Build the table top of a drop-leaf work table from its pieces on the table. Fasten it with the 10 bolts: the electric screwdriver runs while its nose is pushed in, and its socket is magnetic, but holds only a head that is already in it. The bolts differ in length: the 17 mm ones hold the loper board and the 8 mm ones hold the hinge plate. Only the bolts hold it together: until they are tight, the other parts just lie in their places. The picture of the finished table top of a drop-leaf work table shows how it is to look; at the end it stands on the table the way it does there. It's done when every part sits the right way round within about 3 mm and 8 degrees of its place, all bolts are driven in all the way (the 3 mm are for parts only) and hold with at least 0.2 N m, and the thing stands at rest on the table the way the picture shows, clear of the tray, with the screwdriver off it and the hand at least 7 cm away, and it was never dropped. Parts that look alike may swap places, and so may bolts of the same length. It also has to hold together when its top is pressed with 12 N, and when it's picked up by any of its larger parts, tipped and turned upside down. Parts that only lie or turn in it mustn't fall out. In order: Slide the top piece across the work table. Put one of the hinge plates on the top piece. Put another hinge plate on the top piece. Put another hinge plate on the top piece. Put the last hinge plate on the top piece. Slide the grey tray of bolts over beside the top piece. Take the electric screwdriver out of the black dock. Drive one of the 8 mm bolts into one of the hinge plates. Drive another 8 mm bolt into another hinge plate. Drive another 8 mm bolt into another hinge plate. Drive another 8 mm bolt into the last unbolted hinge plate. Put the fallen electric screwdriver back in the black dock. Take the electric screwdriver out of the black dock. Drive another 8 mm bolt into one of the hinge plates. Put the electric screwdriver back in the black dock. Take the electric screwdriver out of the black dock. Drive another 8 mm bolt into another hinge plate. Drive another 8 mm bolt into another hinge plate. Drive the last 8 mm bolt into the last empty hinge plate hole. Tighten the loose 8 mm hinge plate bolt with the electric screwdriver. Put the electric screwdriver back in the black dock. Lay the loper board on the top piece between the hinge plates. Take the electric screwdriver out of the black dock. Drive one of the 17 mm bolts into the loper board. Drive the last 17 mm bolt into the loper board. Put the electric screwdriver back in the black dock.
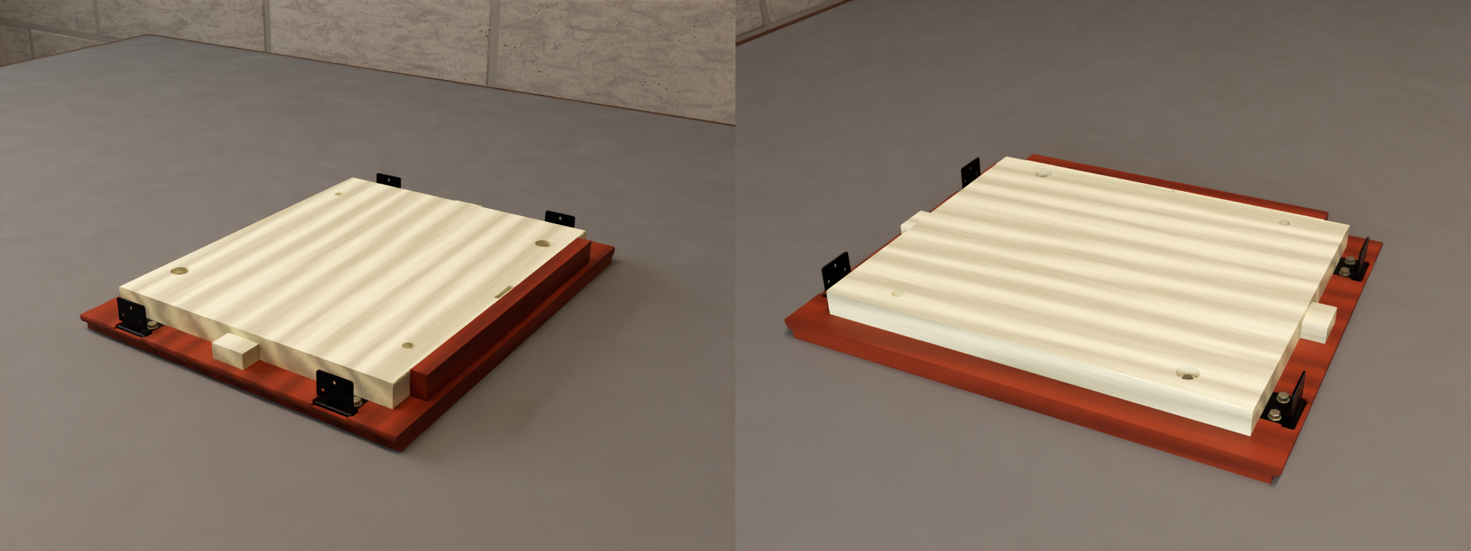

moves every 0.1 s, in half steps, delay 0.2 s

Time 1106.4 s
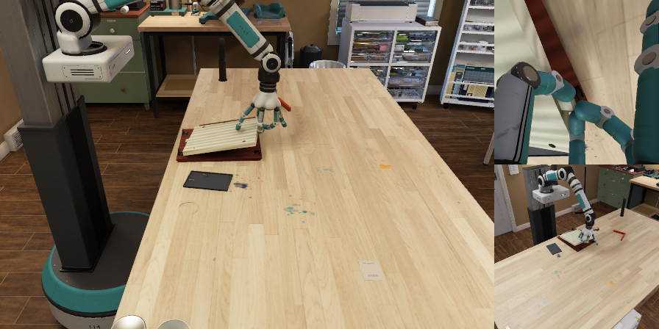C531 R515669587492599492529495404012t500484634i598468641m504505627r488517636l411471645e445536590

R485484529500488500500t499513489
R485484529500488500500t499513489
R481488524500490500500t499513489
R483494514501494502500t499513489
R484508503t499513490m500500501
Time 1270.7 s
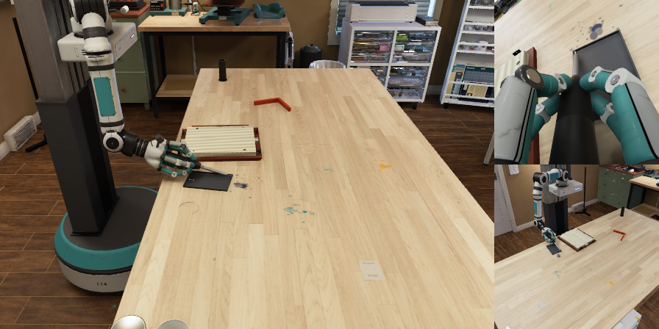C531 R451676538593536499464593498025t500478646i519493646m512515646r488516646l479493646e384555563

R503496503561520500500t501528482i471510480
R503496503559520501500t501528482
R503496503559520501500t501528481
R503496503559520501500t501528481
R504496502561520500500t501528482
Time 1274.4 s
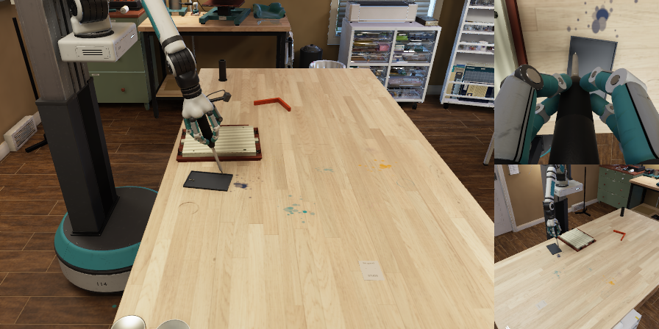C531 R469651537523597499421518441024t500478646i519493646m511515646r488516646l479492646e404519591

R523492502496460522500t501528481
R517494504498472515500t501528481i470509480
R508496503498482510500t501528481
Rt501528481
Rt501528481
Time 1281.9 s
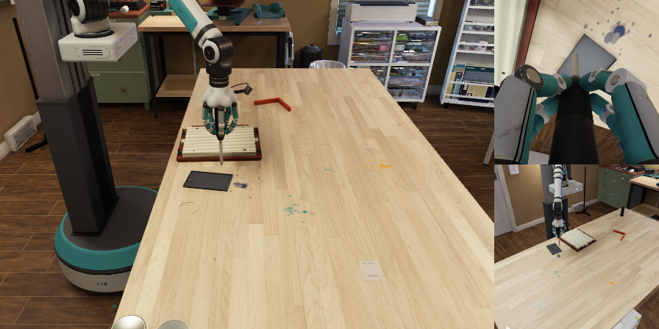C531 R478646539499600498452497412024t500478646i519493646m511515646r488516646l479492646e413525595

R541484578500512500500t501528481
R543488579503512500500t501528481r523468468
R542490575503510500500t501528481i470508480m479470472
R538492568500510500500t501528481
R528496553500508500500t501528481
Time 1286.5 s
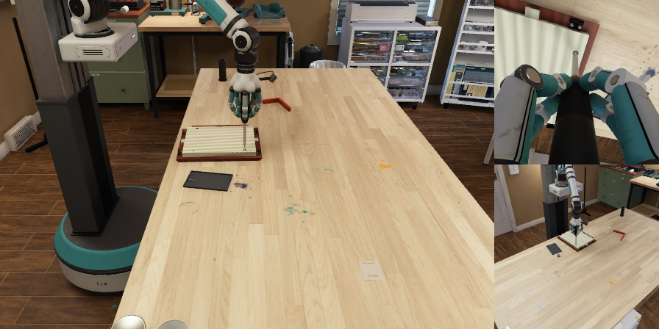C531 R497646571498600499440498420024t500478646i519492646m511515646r488516646l479492646e423525610

R497504500t501529480
R497504500t501529480
R497504500t501529480i469509479
R498504501t501529480
R498504501t501529480
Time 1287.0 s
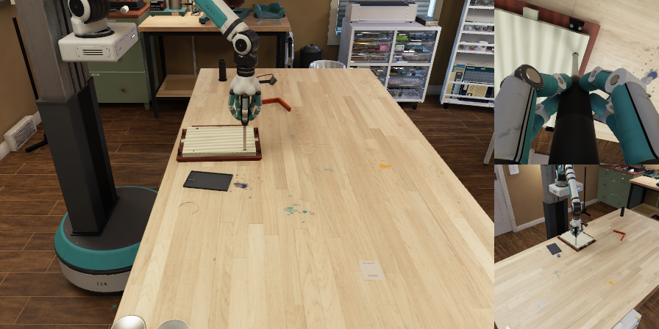C531 R497648571498600499440498420024t500478646i519492646m511515646r488516646l479492646e424527609

R498506501t501529481
R498496501t501529481m479471474
Rt501529481
Rt501529481
Rt501529480
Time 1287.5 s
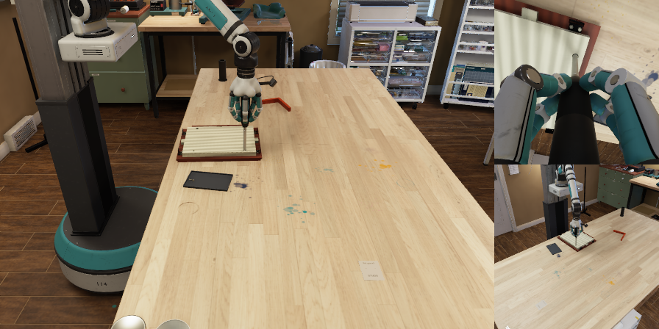C531 R498649571498600499440498420024t500478646i519493646m511515646r488516646l479492646e424528609

R496496501t501529480
Rt501529480
Rt501529481
Rt501529481
Rt501529480
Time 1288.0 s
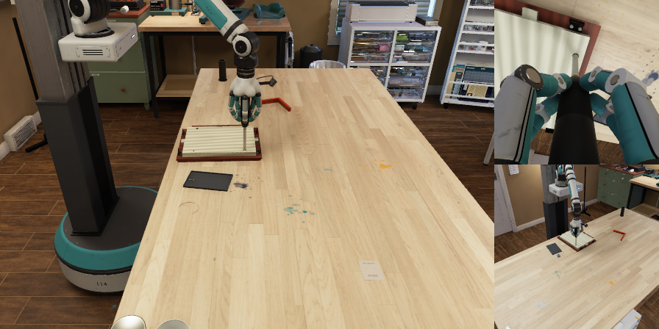C531 R497649571498600499440498420024t500478646i519493646m512515646r488516646l479492646e424527609

R498500501t501529480
R498504501t501521487i477506486m484478483r516475480l527507483
R497508500t500507497i493502497m495493496r505492495l509502496
R497508500t500499500i500500501m500500501r500500501l500500501
R496508501i501500500m500501500r500501500l499500500
Rt500499500i500501500m499500500l500501500
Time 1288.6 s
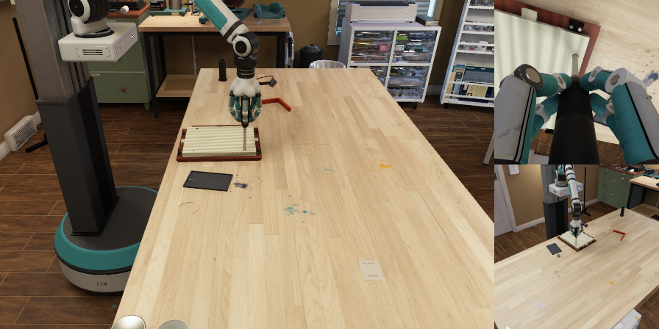C531 R498650571498600499440498420025t500477646i520492646m512515646r488516646l479492646e424528609

R496508501t500511495i484507491m489487491r510487491l516506491
Rt500521489i470511480m481475480r518475481l530510481
Rt500527483i463513471m477469471r522469472l537513472
Rl537512472
hold
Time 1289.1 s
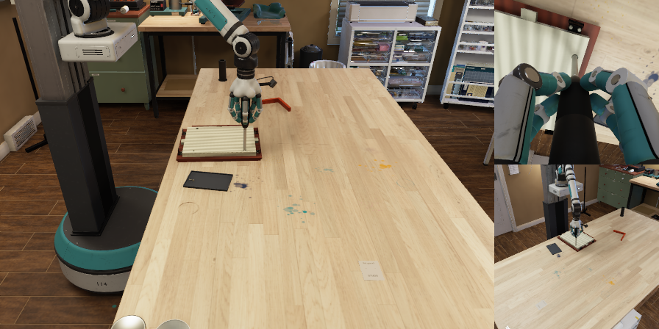C531 R498650571498600499440498420026t500477646i520493646m511515646r488516646l478492646e425528609

R496506501i465512472
hold
R496508501
Rl536511473
hold
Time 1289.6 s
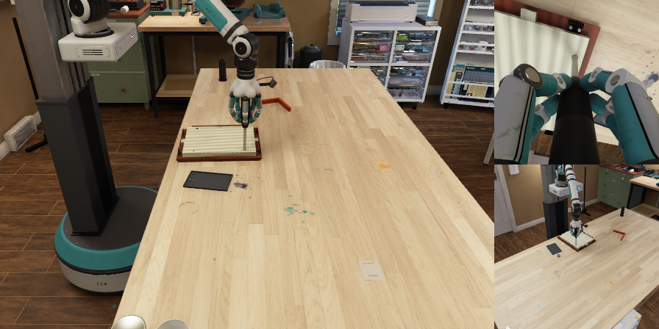C531 R498650571498600499440498420025t500477645i519493646m511515646r488516646l479493646e425528609

hold
hold
Ri464511472
R494508502l537510472
hold
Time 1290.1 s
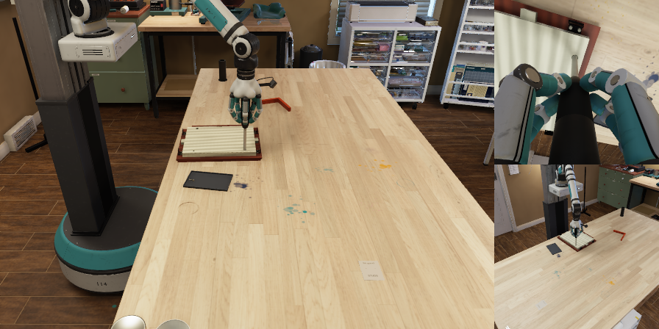C531 R498651571498600499440498420025t500477645i519493646m511515646r488516646l479493646e425529609

R496508501
R496510501
R496514501r521470473
R497514503
R495516504
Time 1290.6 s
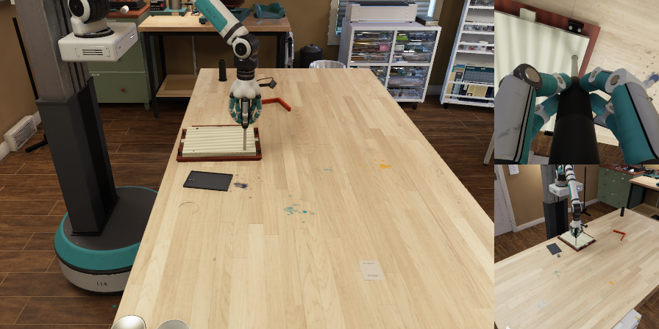C531 R498651571498600499440498420025t500477645i519493646m511515646r488516646l479493646e425529609

R494518502
hold
Ri465512472r522470473l536512473
R496516501
hold
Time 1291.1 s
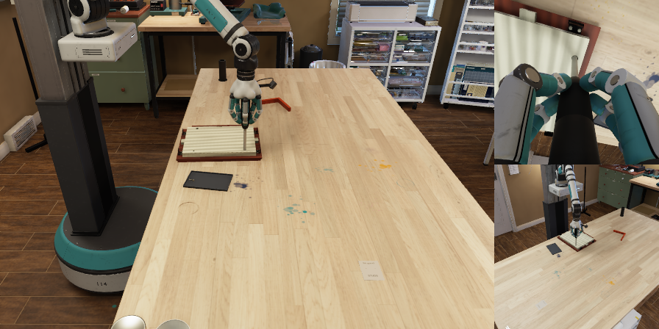C531 R498651571498600499440498420025t500477645i519493646m511515646r488516646l479493646e425529609

hold
R494520502
R494524502
R494526502
hold
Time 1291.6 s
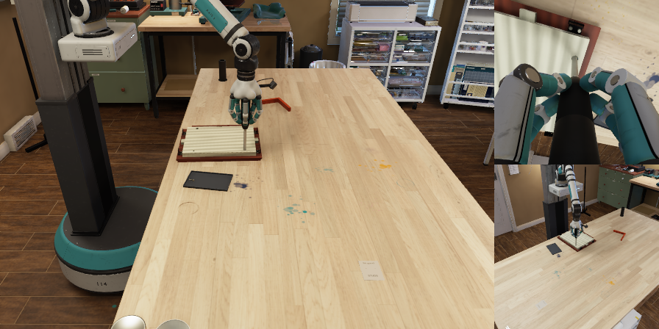C531 R498652571498600499440498420025t500477645i519493646m511515646r488516646l478493646e425529609

hold
hold
hold
hold
R494528502
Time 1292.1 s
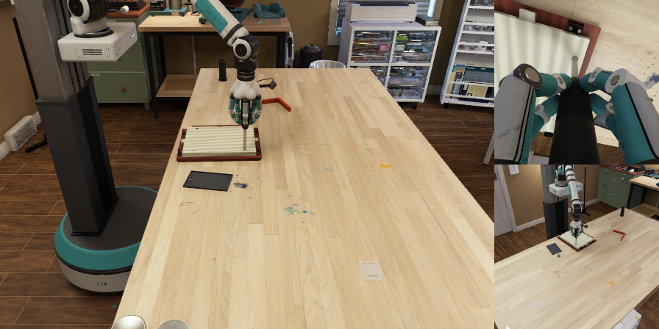C531 R498652571498600499440498420025t500477645i519493646m511515646r488516646l478493646e425530609

R494530502
R494532502
hold
hold
hold
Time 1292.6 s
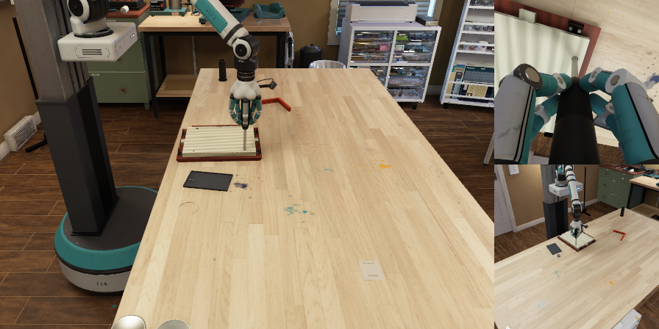C531 R498652571498600499440498420025t500478645i519493646m511515646r488516646l478493646e425530609

hold
hold
hold
R494532502
hold
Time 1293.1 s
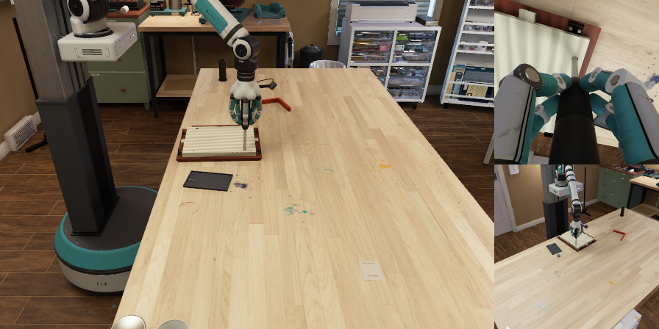C531 R498652571498600499440498420025t500478645i519493646m511515646r488516646l478493646e425530609

R494532502
hold
hold
hold
R494532502
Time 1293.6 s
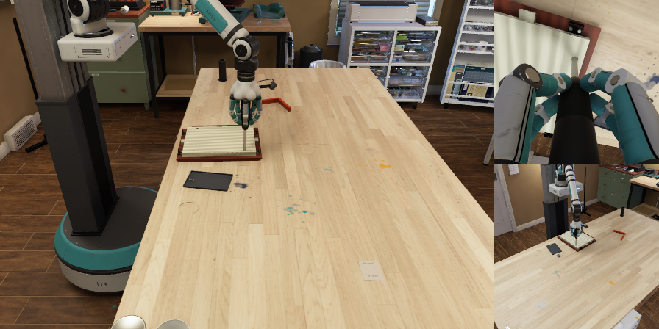C531 R498652571498600499440498420025t500478645i519493646m511515646r488516646l478493646e426530609

hold
R494534502
R496536501
hold
hold
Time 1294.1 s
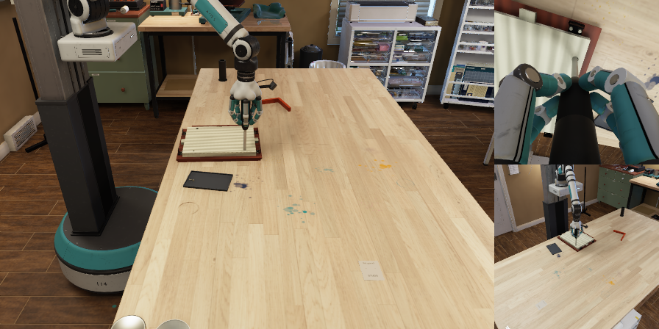C531 R498652571498600499440498420025t500478645i519492646m513514646r490517646l478495646e426530609

hold
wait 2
R494532502
R494522502
R494514502
R494504502
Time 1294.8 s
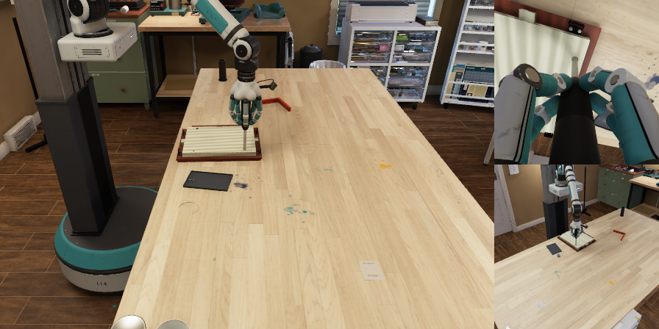C531 R498652571498600499440498420025t500478645i519492646m512514646r490517646l478494646e426531609

R494496502
R496490501
R496490501
R496490501
R496482501
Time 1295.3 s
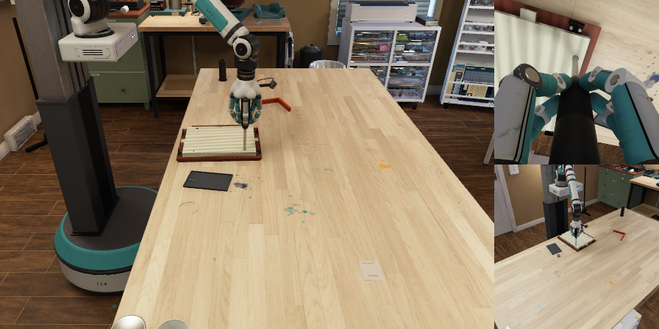C531 R498651571498600499440498420025t500477645i519492646m512514646r490517646l479494646e425529609

R496470501
R497466500
R500468500r521470472
R498476501
R498486501
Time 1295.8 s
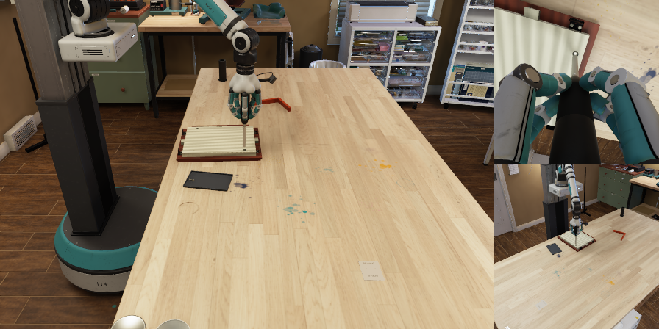C531 R497646571498600499440498420025t500477645i519492646m512514646r490516646l479494646e423526610

hold
hold
hold
hold
hold
hold
hold
hold
hold
Rl536511473
hold
hold
hold
Ri464512471
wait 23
R498496501
hold
hold
hold
hold
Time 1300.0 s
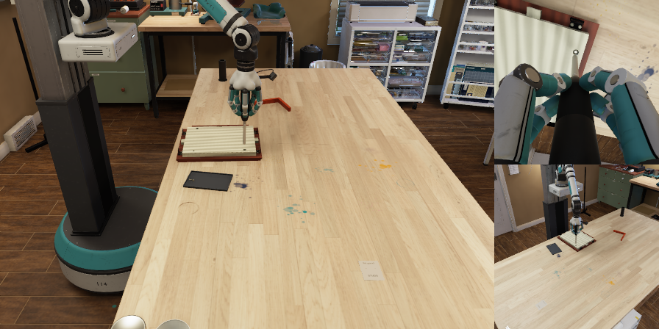C531 R497644571498600499440498420025t500477645i519492646m512514646r490517646l479494646e423524610

hold
hold
hold
hold
Rm478470471
hold
hold
hold
hold
hold
hold
hold
hold
hold
hold
Rm477471471
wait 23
Rt500525484
hold
hold
hold
hold
hold
hold
hold
hold
hold
hold
hold
hold
hold
R496496498500498500500
R489492491500488500500i464513471
R480486483500476500500
R473486478500458500500
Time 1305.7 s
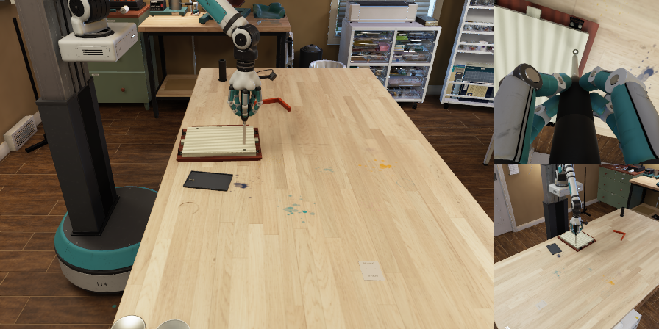C531 R497644571498600499441498419025t500477645i519492646m512514646r490517646l479494646e423524610

R470490475502444499500r521469472
R473492476502436499500
R475492477501434502500
R476494479501432502500
R476494479501432502500
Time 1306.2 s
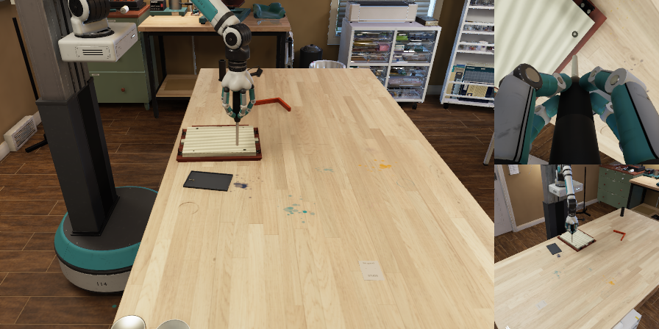C531 R491642565499600499478499402025t500477645i519492646m512514646r490517646l479494646e419521608

R476496481500432500500
R476496481502432499500
R477496480503432500500
R479494482501432502500l535512473
R477496483500432500500
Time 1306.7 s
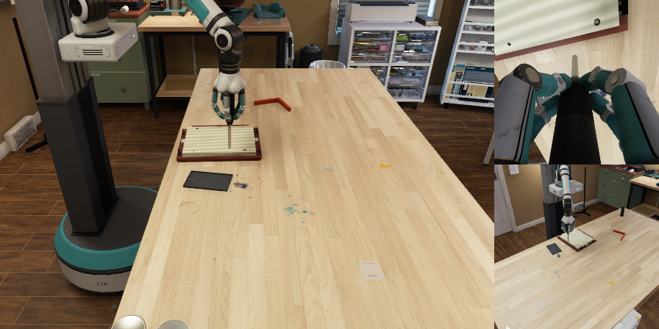C531 R484641559499600500547500412025t500477645i519492646m512514646r490517646l479494646e416519605

R477496483502432499500
R476496481502432499500
R476496481500432500500
R477496483500432500500l535511473
R477496483500430500500
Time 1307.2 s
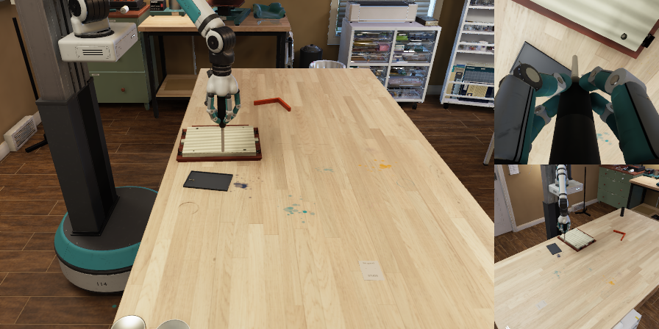C531 R479641553499600500591501458025t500477645i519492646m512514646r490517646l478494646e413518602

R474496483500432500500
R474496483500432500500
R476496481500432500500
R476496481500432500500
R474496483502432499500
